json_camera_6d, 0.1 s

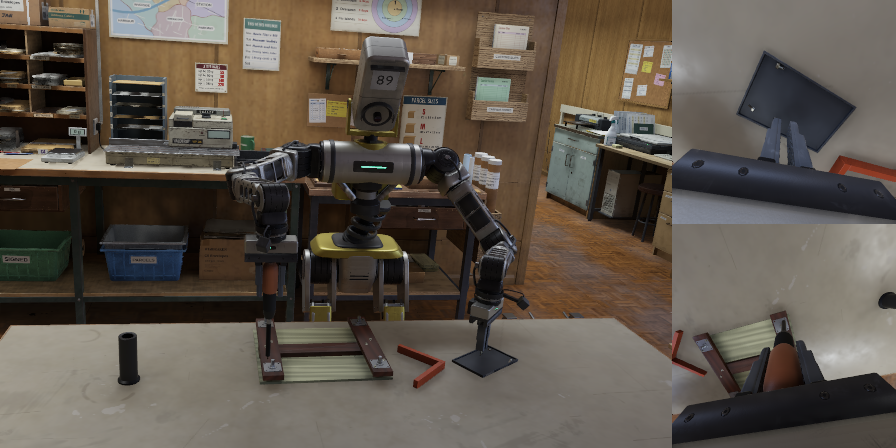R -144 145 1374, -6 96 28, -99 -2 -15, 34. L 372 308 1614, -7 96 28, -55 20 -81, 10. Base. Camera 1515, 6 -96 -28
{"right": {"position": [-0.144, 0.145, 1.374], "rotation": [0.137, 0.287, -0.948, -0.989, -0.015, -0.147], "gripper": 0.034}, "left": {"position": [0.372, 0.308, 1.614], "rotation": [0.835, 0.204, -0.510, -0.546, 0.198, -0.814], "gripper": 0.010}, "base": [0.000, 0.000, 0.000]}

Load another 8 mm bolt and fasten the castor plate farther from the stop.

{"right": {"position": [-0.144, 0.143, 1.374], "rotation": [0.137, 0.286, -0.948, -0.989, -0.016, -0.147], "gripper": 0.025}, "left": {"position": [0.372, 0.307, 1.614], "rotation": [0.987, 0.104, -0.126, -0.150, 0.264, -0.953], "gripper": 0.010}, "base": [0.000, 0.000, 0.000]}
